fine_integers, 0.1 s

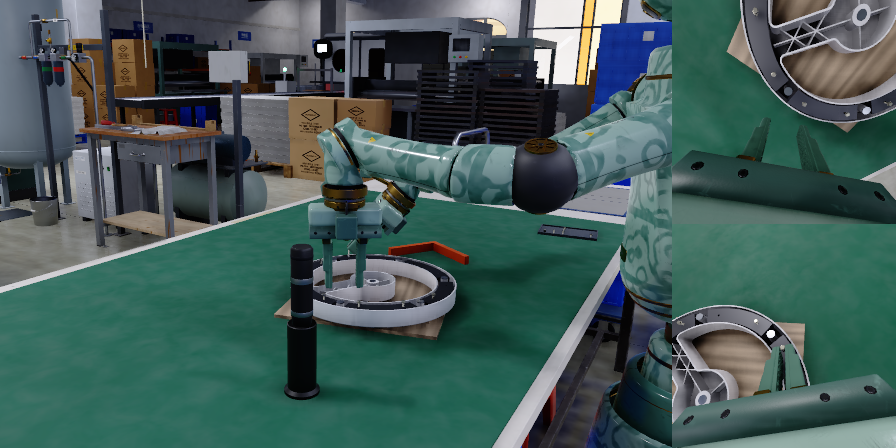R 675 55 66, 63 14 -77, 28 -96 5, 6. L 612 341 97, -1 1 -100, -93 -36 1, 38. Base. Camera 362 1194 417, 29 -92 -25, -95 -30 1
67481,5470,6577,-28757,-4372,-10526,596,61224,34082,9679,25884,-17785,-193,3770,0,0,0

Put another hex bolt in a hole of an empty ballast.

67477,5495,6317,-28806,-4401,-10563,0,61225,34056,9689,25888,-17784,-192,3770,-7,-24,5
